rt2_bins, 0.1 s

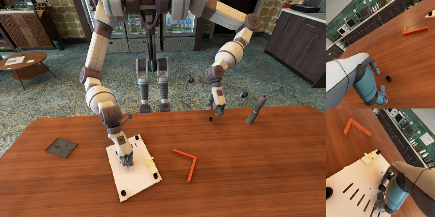R 727 -156 774, 12 -20 -97, 85 53 0, 17, tips 24 32 133, 26 85 134, 9 54 92. L 450 394 813, 0 0 -100, -96 -27 0, 23, tips 24 -28 133, 25 -89 135, 9 -54 93. Base. Camera 1112 38 1487, -73 3 -68, 5 100 -2

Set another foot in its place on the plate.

0 127 128 128 139 135 127 215 128 128 128 128 128 128 128 128 128 128 128 128 128 128 128 205 128 128 128 128 128 128 128 128 128 128 128 128
